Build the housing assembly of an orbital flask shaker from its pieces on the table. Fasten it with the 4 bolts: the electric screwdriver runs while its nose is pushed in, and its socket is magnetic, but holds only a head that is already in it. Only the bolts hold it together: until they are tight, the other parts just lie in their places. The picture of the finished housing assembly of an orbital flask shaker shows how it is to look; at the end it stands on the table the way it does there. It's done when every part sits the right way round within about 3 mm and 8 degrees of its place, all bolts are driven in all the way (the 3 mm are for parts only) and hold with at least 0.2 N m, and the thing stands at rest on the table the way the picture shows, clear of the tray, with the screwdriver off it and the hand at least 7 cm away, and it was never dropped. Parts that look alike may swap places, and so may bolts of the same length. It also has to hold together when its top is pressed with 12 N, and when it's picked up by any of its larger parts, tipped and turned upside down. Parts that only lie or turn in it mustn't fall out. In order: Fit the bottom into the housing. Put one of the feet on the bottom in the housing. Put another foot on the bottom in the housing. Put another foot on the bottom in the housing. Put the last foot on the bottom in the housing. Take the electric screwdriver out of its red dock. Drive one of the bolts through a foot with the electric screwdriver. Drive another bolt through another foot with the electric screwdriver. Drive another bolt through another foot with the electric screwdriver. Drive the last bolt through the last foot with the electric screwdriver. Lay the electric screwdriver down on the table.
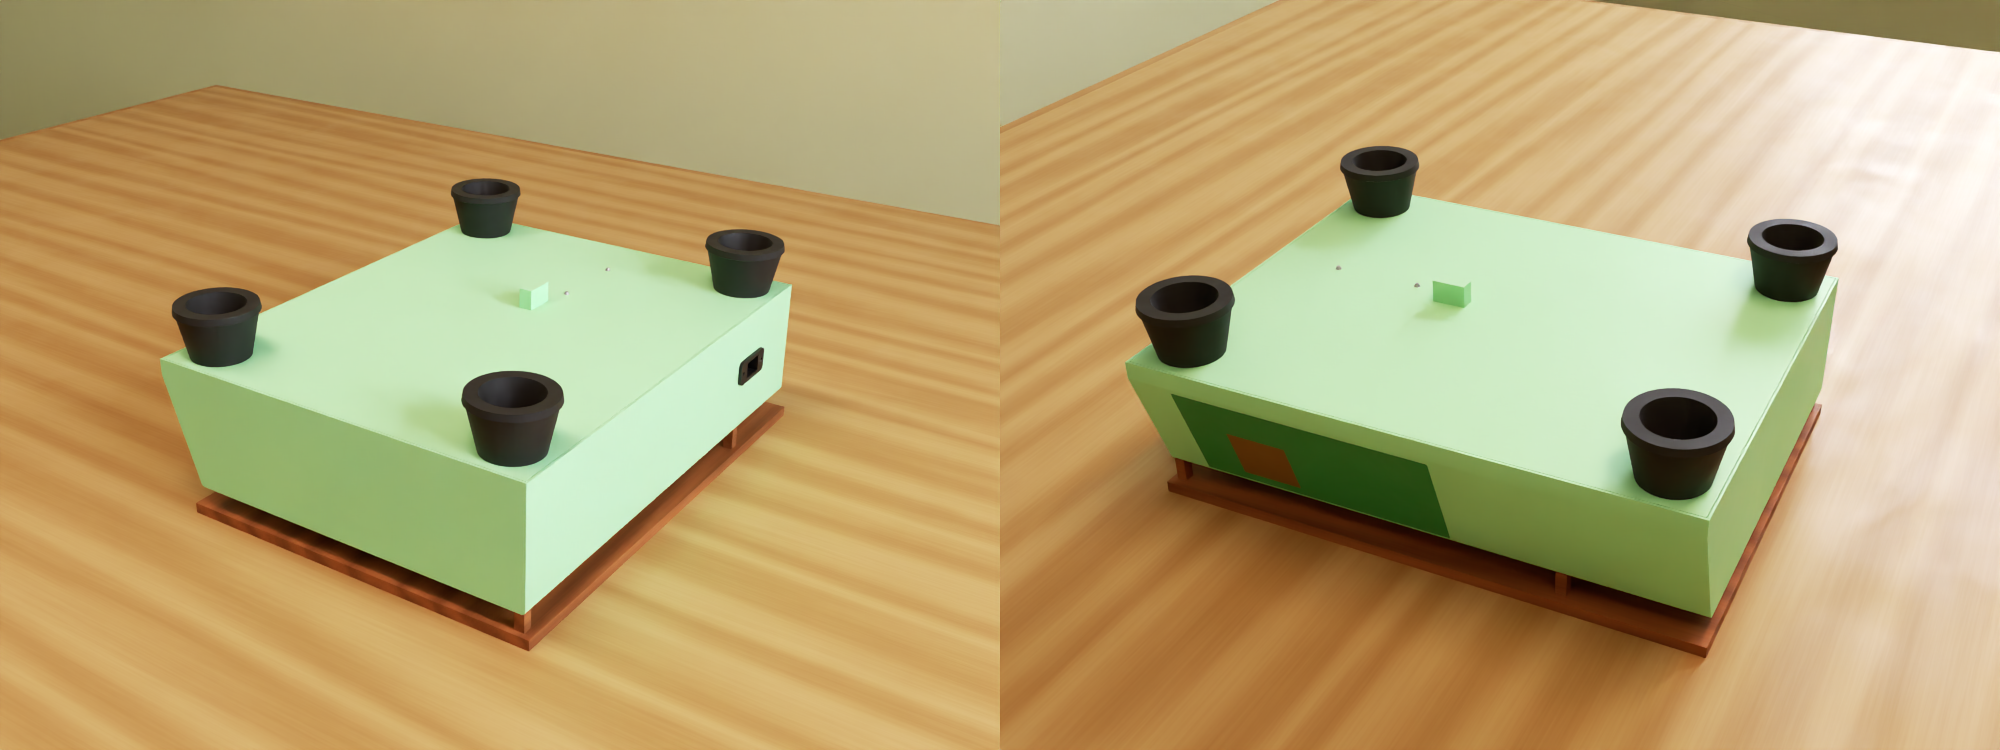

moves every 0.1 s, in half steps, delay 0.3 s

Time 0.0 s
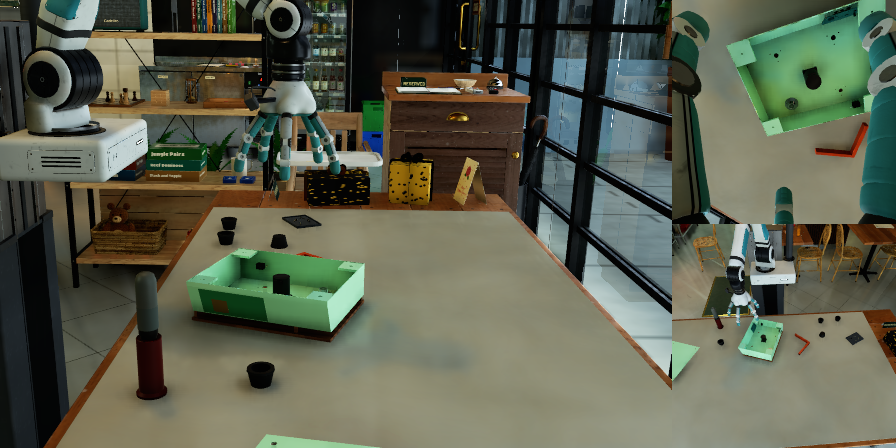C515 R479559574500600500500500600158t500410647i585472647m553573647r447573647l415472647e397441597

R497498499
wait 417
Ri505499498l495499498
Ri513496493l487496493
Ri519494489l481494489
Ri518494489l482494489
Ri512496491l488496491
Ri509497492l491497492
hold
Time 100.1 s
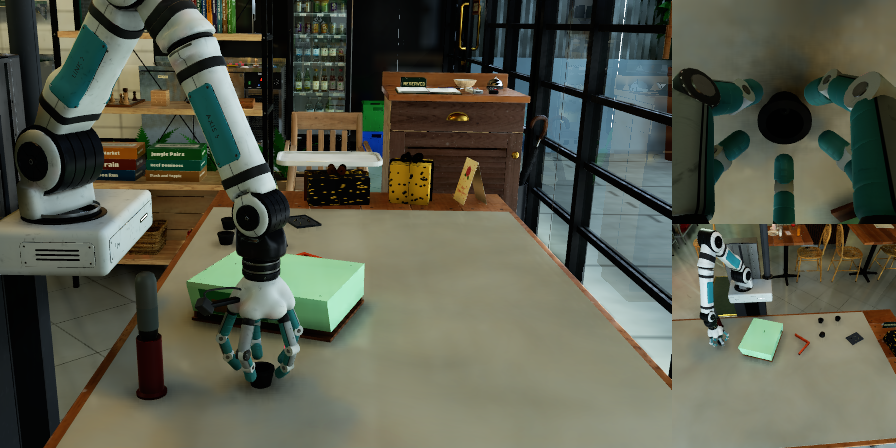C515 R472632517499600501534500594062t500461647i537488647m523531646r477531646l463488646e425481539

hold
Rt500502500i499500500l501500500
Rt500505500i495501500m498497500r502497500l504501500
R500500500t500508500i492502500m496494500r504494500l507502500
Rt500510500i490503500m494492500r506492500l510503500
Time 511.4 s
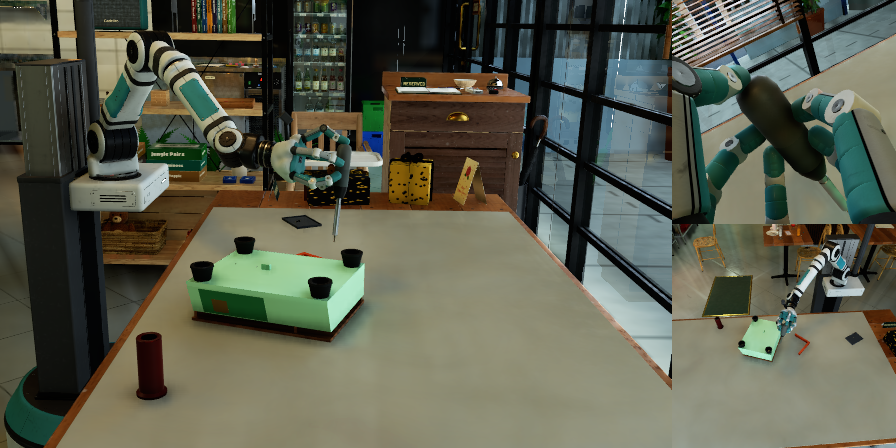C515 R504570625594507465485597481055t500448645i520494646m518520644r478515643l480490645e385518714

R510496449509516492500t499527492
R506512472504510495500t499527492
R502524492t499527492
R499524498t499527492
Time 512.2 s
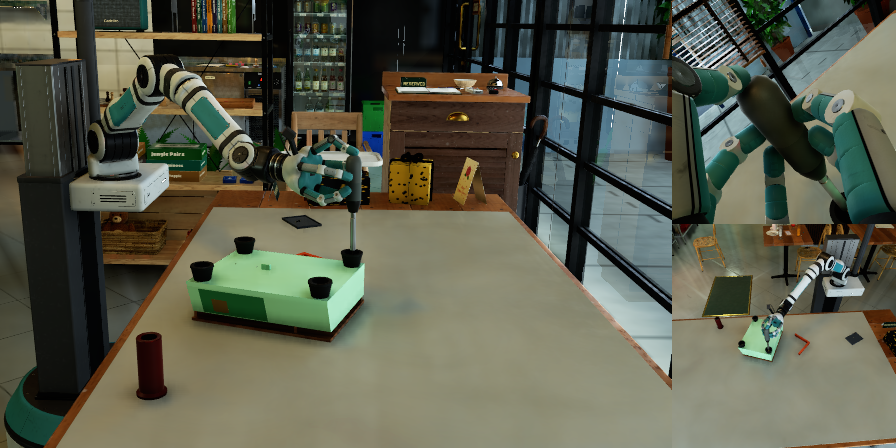C515 R508573606587503451493600494055t500448645i520494646m518520644r478515643l480490645e392530707

Rt499527492
Rt499527492
Rt499527492
Rt499527492
Rt499527492
Rt499527492
Rt499527492
Rt499527492
Rt499527492
Rt499527492
Rt499527492
Rt499527492
Rt499527492
Rt499527492
Rt499527492
Rt499527492
Rt499527492
Rt499527492
Rt499527492
Rt499527492
Rt499527492
Rt499527492
Rt499527492
Rt499527492
Rt499527492
Rt499527492
Rt499527492
Rt499527492
Rt499527492
Rt499527492
Rt499527492
Rt499527492
Rt499527492
Rt499527492
Rt499527492
Rt499527492
Rt499527492
Rt499527492
Rt499527492
Rt499527492
Rt499527492
Rt499527492
Rt499527492
Rt499527492
Rt499527492
Rt499527492
Rt499527492
Rt499527492l544503461
Rt499527492
Rt499527492
Rt499527492
Rt499527492
Rt499527492
Rt499527492
Rt499527492
Rt499527492
Rt499527492
Rt499527492
Rt499527492
Rt499527492
Rt499527492
Rt499527492
Rt499527492
Rt499527492
Rt499527492
Rt499527492
Rt499527492
Rt499527492
Rt499527492
Rt499527492
Rt499527492
Rt499527492
Rt499527492
Rt499527492
Rt499527492
Rt499527492
Rt499527492
Rt499527492
Rt499527492
Rt499527492
Rt499527492
Rt499527492
Rt499527492
Rt499527492
Rt499527492
Rt499527492
Rt499527492
Rt499527492
Rt499527492
Rt499527492
Rt499527492
Rt499527492
Rt499527492
Rt499527492
Rt499527492
Rt499527492
Rt499527492
Rt499527492
Rt499527492
Rt499527492
Rt499527492
Rt499527492
Rt499527492
R497498502t499527492
R497502502t499527492
R497504502t499527492
R497504502t499527492
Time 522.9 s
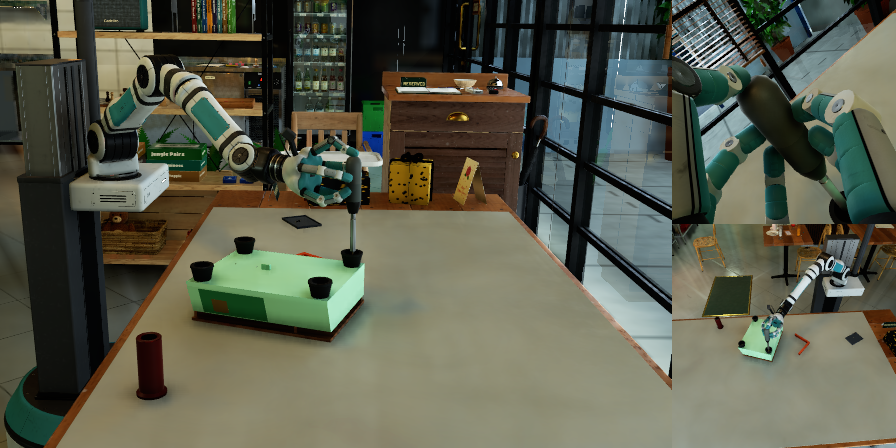C515 R508573606587503451493600494055t500448645i520494646m518520644r478515643l480490645e392530707

R497504502t499527492
R497502502t499527492
R497500502t499527492
Rt499527492
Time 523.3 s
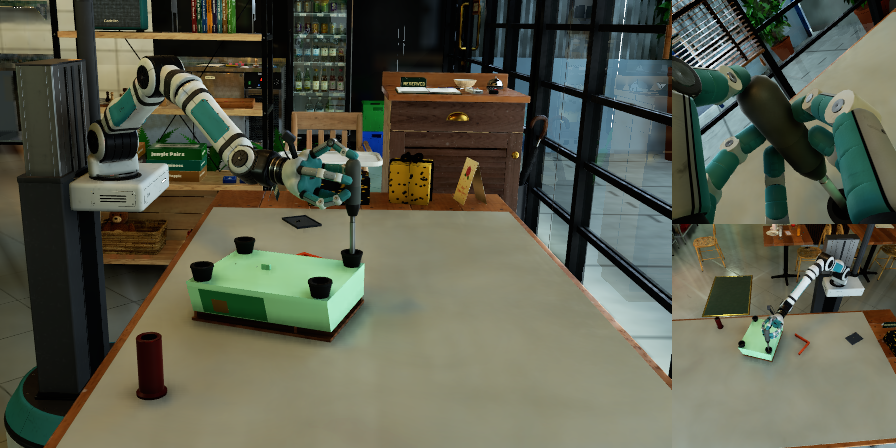C515 R508575606587503451493600494055t500448645i520494646m518520644r478515643l480490645e392531707

R498498501t499527492
R498500501t499527492
R497500502t499527492
R497500502t499527492
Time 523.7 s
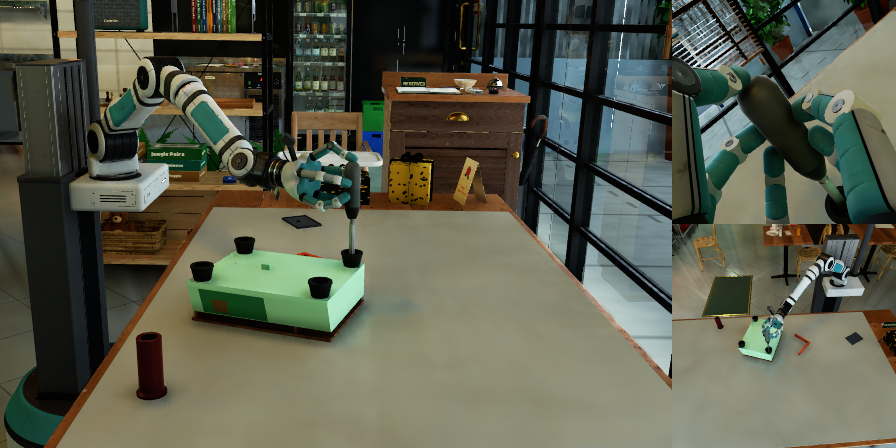C515 R508576606587503451493600494055t500448645i520494646m518520644r478515643l480490645e392531707

Rt499527492
R498500501t499527492
Rt499527492
R499500503t499527492
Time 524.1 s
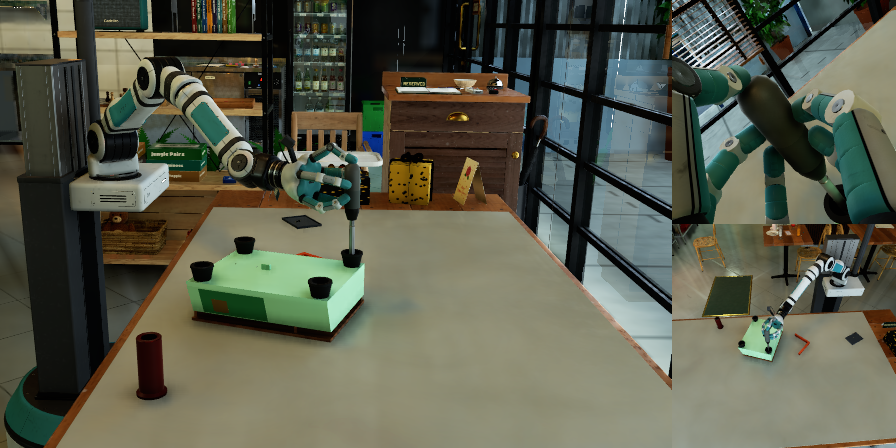C515 R508577606587503451493600494055t500448645i520494646m518520644r478515643l480490645e392531706

R499500503t499527492
R498500504t499527492
R497502502t499527492
R497504502t499527492
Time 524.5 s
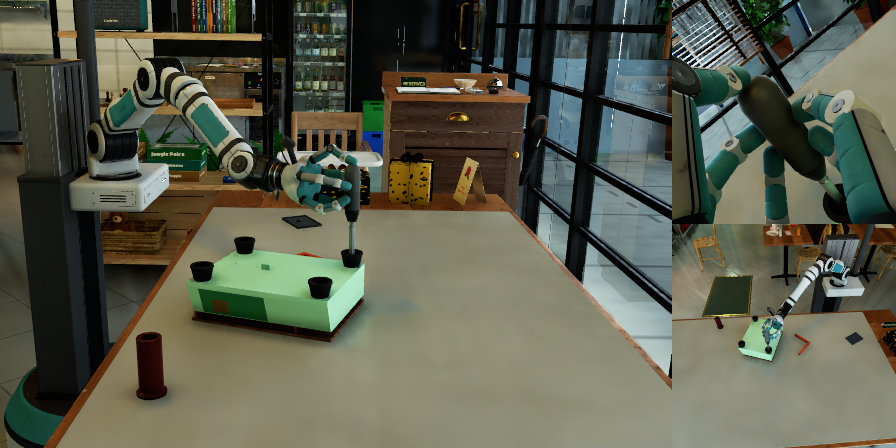C515 R508577606587503451493600494055t500448645i520494646m518520644r478515643l480490645e392532706

R498496501t499527492i456498464
Rt499527492
Rt499527492r539496482
Rt499527492
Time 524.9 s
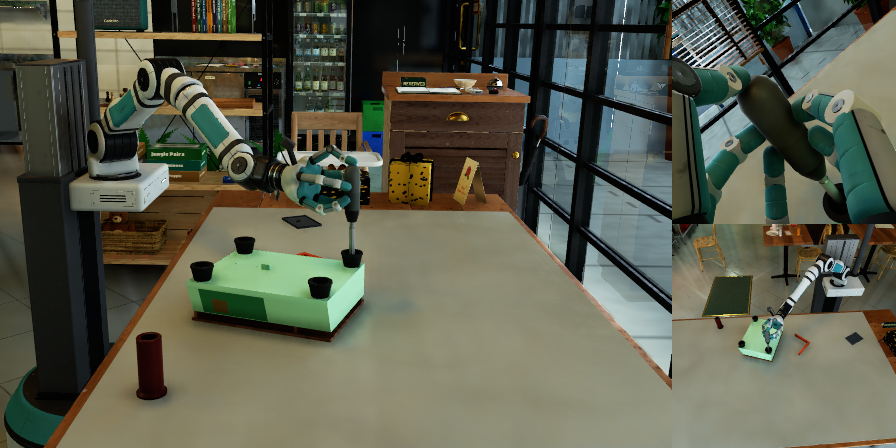C515 R508577606587503451493600493055t500448645i520494646m518520644r478515643l480490645e392532706

Rt499527492
Rt499527492
Rt499527492
Rt499527492
Rt499527492
Rt499527492
Rt499527492
Rt499527492
Rt499527492
Rt499527492
Rt499527492
Rt499527492
Rt499527492
R501498502t499527492
R503498501t499527492
R498500504t499527492
R490500506t499527492
R488500508t499527492
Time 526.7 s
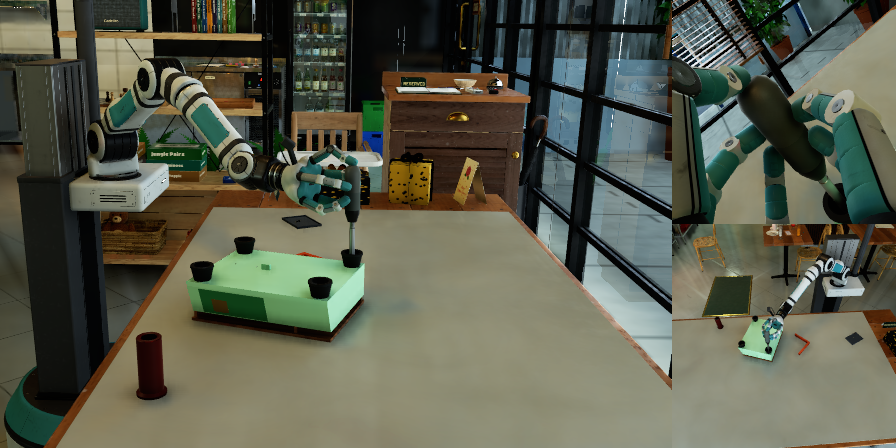C515 R508577606587503451493600494055t500448645i520494646m518520644r478515643l480490645e393532706

R493498507t499527492
R498498501t499527492
R503498498t499527492
R505498497t499527492
